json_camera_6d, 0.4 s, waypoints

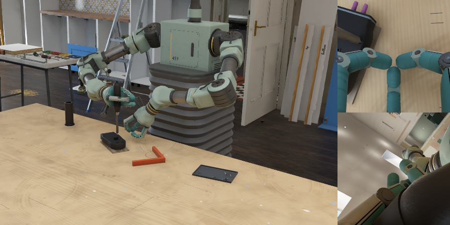R -163 -47 1815, 69 22 -69, 73 -17 67, 24, tips 0 27 135, 11 11 155, -15 8 155. L -166 87 1931, -60 64 48, 28 -39 88, 8, tips 0 12 132, 10 -6 132, -11 -6 133. Base. Camera 689, 3 -96 -29
{"right": {"position": [-0.163, -0.047, 1.815], "rotation": [-0.032, 0.959, 0.280, 0.725, -0.171, 0.667], "gripper": 0.024, "thumb": [0.000, 0.027, 0.135], "index": [0.011, 0.011, 0.155], "middle": [-0.015, 0.008, 0.155]}, "left": {"position": [-0.166, 0.087, 1.931], "rotation": [-0.747, -0.663, -0.051, 0.282, -0.386, 0.878], "gripper": 0.008, "thumb": [0.000, 0.012, 0.132], "index": [0.010, -0.006, 0.132], "middle": [-0.011, -0.006, 0.133]}, "base": [0.000, 0.000, 0.000]}

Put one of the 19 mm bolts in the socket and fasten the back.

{"right": {"position": [-0.163, -0.040, 1.818], "rotation": [-0.032, 0.959, 0.282, 0.722, -0.173, 0.670], "gripper": 0.027, "thumb": [0.001, 0.035, 0.127], "index": [0.012, 0.009, 0.155], "middle": [-0.015, 0.004, 0.155]}, "left": {"position": [-0.167, 0.087, 1.932], "rotation": [-0.750, -0.660, -0.052, 0.283, -0.390, 0.876], "gripper": 0.008, "thumb": [0.000, 0.012, 0.132], "index": [0.010, -0.006, 0.132], "middle": [-0.011, -0.006, 0.133]}, "base": [0.000, 0.000, 0.000]}
